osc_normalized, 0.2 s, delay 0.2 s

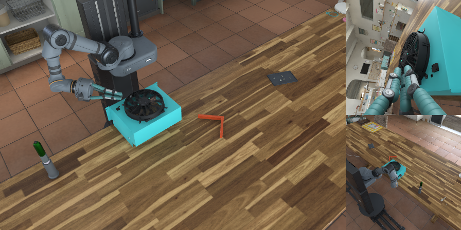R 375 -203 195, 69 70 -19, 55 -68 -49, 9. Base. Camera 1429 -636 1205, -57 40 -72, 61 79 -4

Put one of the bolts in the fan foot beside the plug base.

[0.006, -0.003, -0.034, 0.000, 0.000, 0.000, 0.91, 0.000, 0.000, 0.000]
